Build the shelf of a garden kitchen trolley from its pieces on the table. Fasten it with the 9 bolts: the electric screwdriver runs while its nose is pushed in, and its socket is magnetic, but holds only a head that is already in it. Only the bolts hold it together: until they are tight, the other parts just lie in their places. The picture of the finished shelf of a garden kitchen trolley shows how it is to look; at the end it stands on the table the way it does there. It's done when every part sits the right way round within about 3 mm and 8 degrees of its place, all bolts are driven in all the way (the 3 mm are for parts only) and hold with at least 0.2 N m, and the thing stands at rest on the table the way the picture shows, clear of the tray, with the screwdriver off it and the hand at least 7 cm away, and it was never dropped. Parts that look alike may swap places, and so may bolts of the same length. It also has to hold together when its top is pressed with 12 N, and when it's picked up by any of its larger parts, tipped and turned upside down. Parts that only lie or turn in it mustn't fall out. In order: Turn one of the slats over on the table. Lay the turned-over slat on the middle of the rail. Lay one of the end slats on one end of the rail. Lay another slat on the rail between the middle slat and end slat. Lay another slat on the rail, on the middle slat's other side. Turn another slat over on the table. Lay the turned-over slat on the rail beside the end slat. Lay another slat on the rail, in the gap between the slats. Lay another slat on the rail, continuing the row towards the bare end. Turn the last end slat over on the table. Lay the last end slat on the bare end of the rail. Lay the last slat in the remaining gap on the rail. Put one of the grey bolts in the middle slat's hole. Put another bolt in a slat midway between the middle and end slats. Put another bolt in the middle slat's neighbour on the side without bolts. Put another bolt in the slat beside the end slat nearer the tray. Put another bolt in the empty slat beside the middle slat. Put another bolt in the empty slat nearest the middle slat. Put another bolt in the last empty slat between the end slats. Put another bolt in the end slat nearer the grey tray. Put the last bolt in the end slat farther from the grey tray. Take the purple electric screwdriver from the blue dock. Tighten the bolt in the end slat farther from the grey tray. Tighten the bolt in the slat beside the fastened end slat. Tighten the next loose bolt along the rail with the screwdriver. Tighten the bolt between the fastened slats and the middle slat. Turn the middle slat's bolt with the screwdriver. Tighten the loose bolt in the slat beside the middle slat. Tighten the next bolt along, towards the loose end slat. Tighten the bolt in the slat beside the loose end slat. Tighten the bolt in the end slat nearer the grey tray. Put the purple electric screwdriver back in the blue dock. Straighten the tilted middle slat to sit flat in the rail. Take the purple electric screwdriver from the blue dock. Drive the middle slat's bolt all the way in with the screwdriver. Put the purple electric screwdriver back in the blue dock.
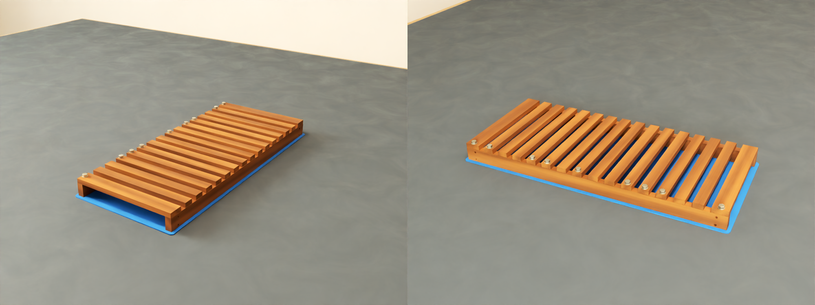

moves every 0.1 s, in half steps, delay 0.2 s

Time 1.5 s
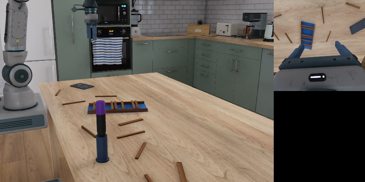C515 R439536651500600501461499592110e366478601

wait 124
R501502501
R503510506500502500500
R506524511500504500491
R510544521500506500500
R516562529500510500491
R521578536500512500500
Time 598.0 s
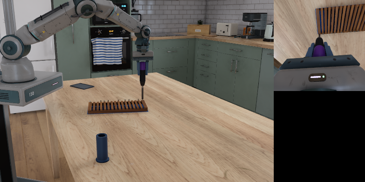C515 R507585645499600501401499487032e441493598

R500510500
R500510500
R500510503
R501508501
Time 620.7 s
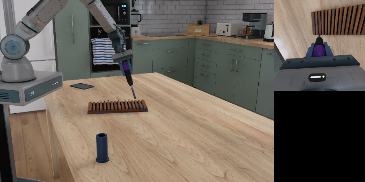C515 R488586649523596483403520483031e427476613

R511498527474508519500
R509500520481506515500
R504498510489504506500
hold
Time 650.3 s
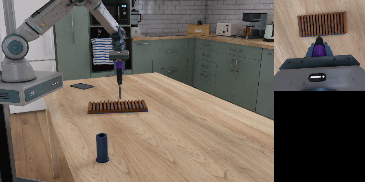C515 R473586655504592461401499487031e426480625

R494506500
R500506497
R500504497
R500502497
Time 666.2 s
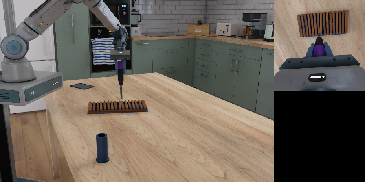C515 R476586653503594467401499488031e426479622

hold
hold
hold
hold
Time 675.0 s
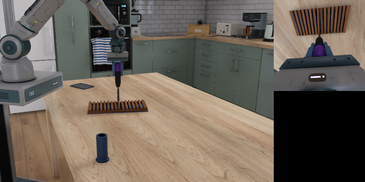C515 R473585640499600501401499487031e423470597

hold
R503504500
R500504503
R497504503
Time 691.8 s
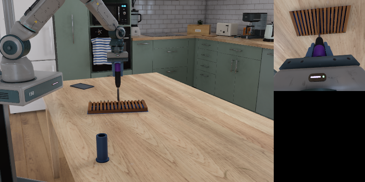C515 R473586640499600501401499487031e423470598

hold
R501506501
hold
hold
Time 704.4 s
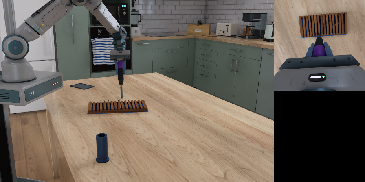C515 R475586654504592461401499488031e425479625

R440496493
R457498495
R480500498
hold
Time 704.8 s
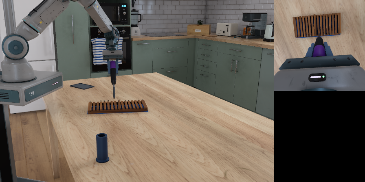C515 R463585653504592461401499487031e419473625

hold
hold
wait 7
R493498502
R485500505
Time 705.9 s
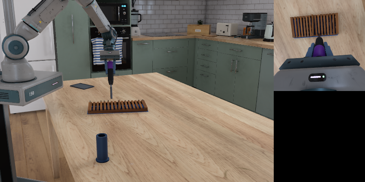C515 R462586653504592461401499488031e419473625

R478502506501500501500
R475502506
R483502503
R493504502
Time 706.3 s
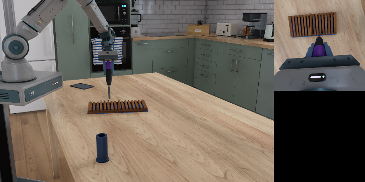C515 R458586654503592461401498488031e418472625

R499504499
R500504497
R500502497
R500502497
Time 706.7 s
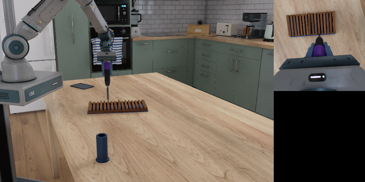C515 R457587654503592461401498488031e418473626

R501500496
R500498494
R500498494
hold
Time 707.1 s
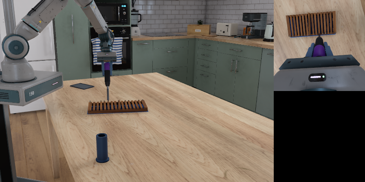C515 R457588653503592461401498487031e418473625

R502494486510500501500
R505488469524500504500
R506486456534500505500
R507488455537500505500
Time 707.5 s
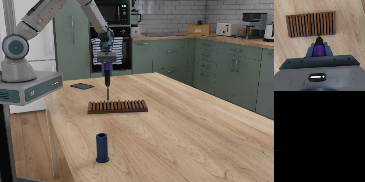C515 R458587650502595469401498487031e418469620

R506492456537500505500
R505496457537500505500
R503498467527500504500
hold
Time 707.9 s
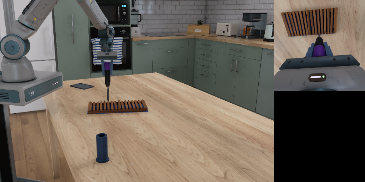C515 R459585641499600497401498487031e415464601

R501498499
hold
hold
hold
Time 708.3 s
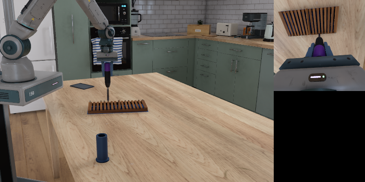C515 R459585639498600501401498487031e415463597

hold
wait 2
R499500499
R499502499
R499506499
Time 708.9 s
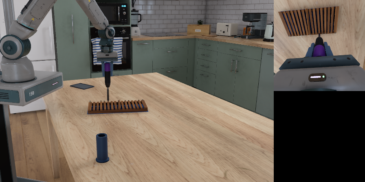C515 R459585639498600501401498487031e415463597

R499508499
R499508499
R499508501
R500508500
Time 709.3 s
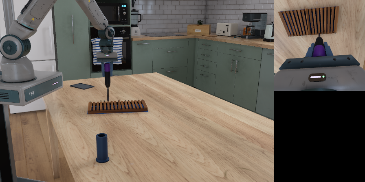C515 R459586639498600501401499487031e416464597

hold
R500508497
hold
R497508497
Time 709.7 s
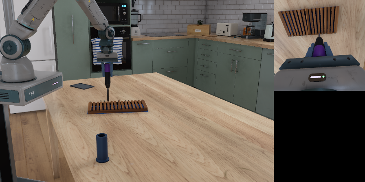C515 R459586639498600501401498487031e416464598

hold
R499508499
hold
hold
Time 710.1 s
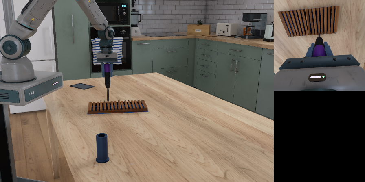C515 R459586639499600502401499487031e416464598

hold
R499508499
hold
hold
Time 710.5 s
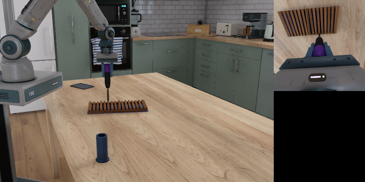C515 R459586639498600502401499487031e416464598

R499508499
hold
hold
hold
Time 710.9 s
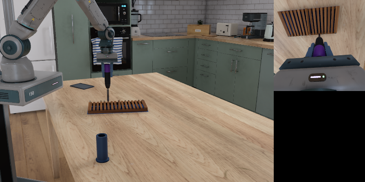C515 R459587639498600502401499487031e416464598

hold
hold
hold
R499508499
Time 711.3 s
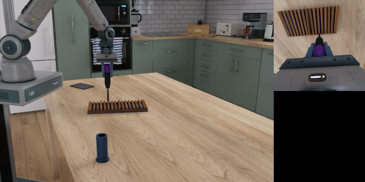C515 R459587639498600502401499487031e416464598

hold
R499508499
hold
R500508497
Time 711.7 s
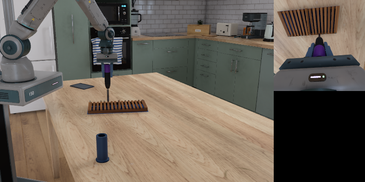C515 R459587639498600502401499487031e416464598

hold
R499508499
hold
R499508499
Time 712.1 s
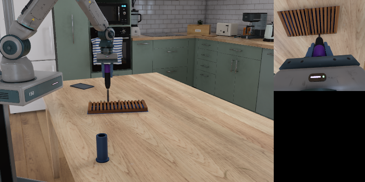C515 R459587639498600502401498487031e416464598

hold
hold
R499508499
hold
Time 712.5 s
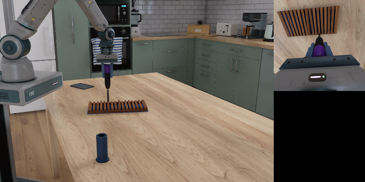C515 R459587639498600502401499487031e417464598

hold
hold
R500508500
R500510500
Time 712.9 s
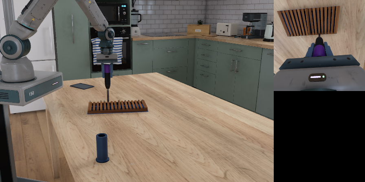C515 R459587639498600502401499486031e417464598

hold
hold
hold
hold
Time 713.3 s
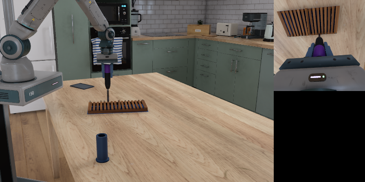C515 R459587639498600501401498487031e417464598

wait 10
R499508499
R499502499
R503496500500500503500
R513498501499500510500
R523504502498500520500
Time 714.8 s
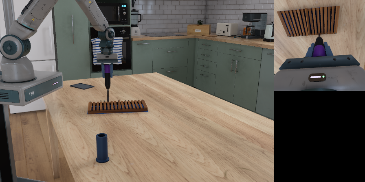C515 R459587639498600501401498487031e417464597

R534506505495500528500
R540508507495500534500
R543512507494500536500
R541512506495500534500
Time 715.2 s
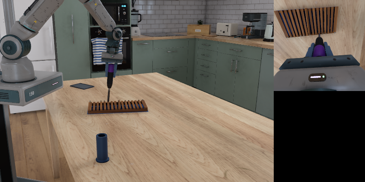C515 R465587640481598499403481487031e428475596

R538514506497500533500
R531512502496500527500
R518508501498500517500
R508500500499500507500
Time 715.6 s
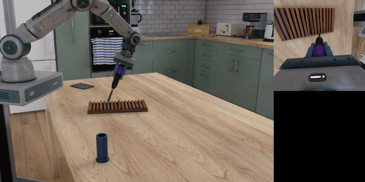C515 R474589641457590496411456488031e440492599

R506494500
R506488500
R504482501500500497500
R497480503498500490500
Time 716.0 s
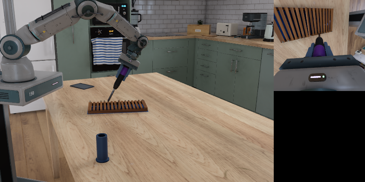C515 R476589641452587495413452488031e442495600

R483480509492500482500
R471484516487500476500
R461490524481498471500
R458496524477496469500
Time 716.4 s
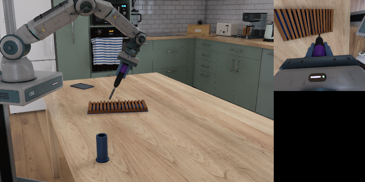C515 R474586642460591492409460490031e436486602

R457498525477494469500
R458498524478494471500
R455500524479492469500
R460498522479492472500
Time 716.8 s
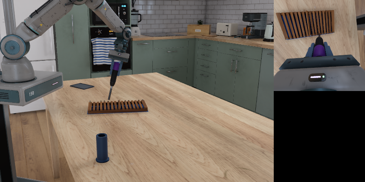C515 R466586648482595476402480492031e426476614

R467496518482494478500
R478496512488494486500
R489498503496496493500
R497498500
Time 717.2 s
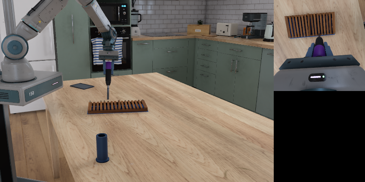C515 R458586652501593462401497488031e418471623

hold
hold
hold
hold
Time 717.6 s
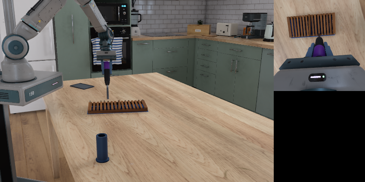C515 R457586652503592462401498487031e418471624

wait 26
R497498500499500499500
R486498498501500493500
R473498496504498487500
R459498494508496483500
R452498496509496481500
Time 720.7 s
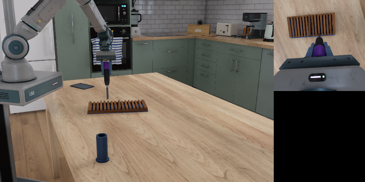C515 R455586652506592462401502487031e415469624

R456498497507496481500
R465498497505496483500
R480502498
R493506496
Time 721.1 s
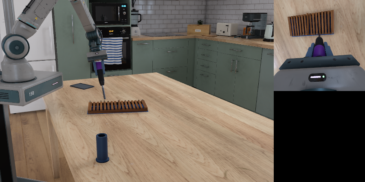C515 R446586651520593468403516485031e405462625

R501506496
R503504497
R500500497
R501500496
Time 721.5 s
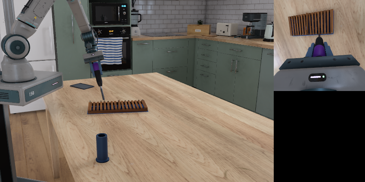C515 R445588651522592469403518484031e405463625

R503498494
R503498494
R503498494
R503498494501500501500
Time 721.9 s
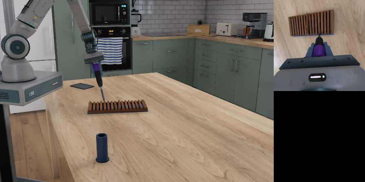C515 R445588650523592469403518484031e405462625

R512494484512500508500
R525488471525500518500
R529488464530500523500
R529490464529500522500
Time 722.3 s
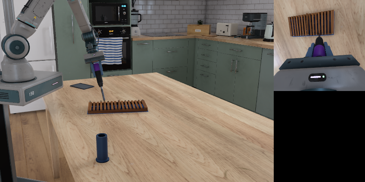C515 R447587648518595474402515485031e406461617

R527492465527500521500
R526494467527500521500
R518496478519500512500
hold
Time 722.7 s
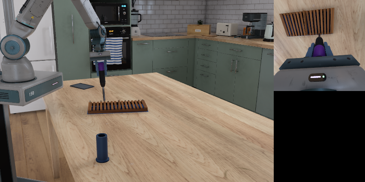C515 R453585640502600496401501487031e412461599

R499498501
hold
hold
hold
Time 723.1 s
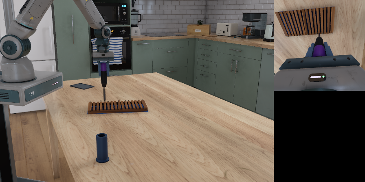C515 R454585638499600501401499487031e412461597

hold
hold
hold
R500502500
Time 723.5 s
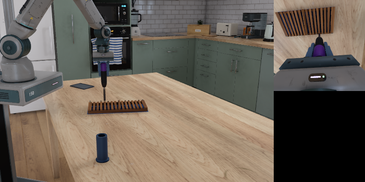C515 R454585638499600502401499487031e412461597

R500504500
R501506499
R501508499
R500508500
R501508501
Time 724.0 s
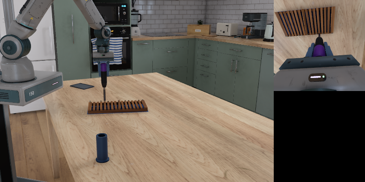C515 R454585638498600502401499487031e413462597

hold
R503506497
hold
R500506497
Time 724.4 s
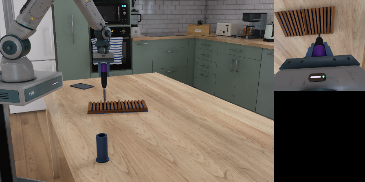C515 R454586638498600501401498487031e414462597

hold
R499506499
R500508500
R501508499
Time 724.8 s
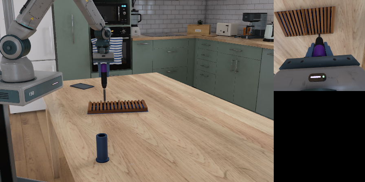C515 R454586638498600502401498487031e414462597

R501506499
hold
hold
hold
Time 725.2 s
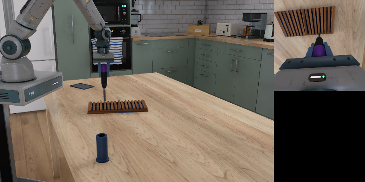C515 R454586638498600502401498487031e414462597

hold
hold
R500508500
hold
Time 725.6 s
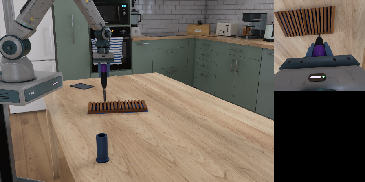C515 R454586638498600502401498487031e414462597

hold
R501506499
hold
hold
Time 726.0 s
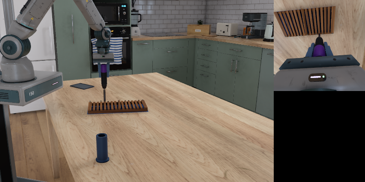C515 R454587638498600502401498487031e414462597

hold
hold
R501508499
hold
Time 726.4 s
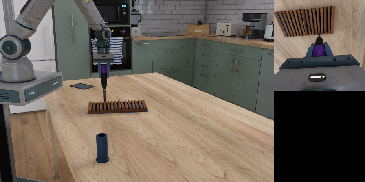C515 R454587638498600502401498487031e414462597

hold
R499508499
hold
hold
